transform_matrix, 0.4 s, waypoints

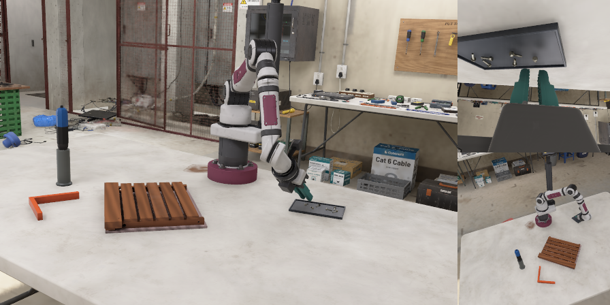R 104 322 35, -76 8 -65, -11 -99 0, 11. Camera 1323 849 468, -81 -53 -24, -56 83 5
matrix: 0.643 -0.110 -0.758 0.104 -0.073 -0.994 0.082 0.322 -0.762 0.003 -0.647 0.035; gripper: 0.011

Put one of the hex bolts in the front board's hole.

matrix: 0.637 -0.121 -0.761 0.104 -0.075 -0.993 0.095 0.322 -0.767 -0.003 -0.642 0.016
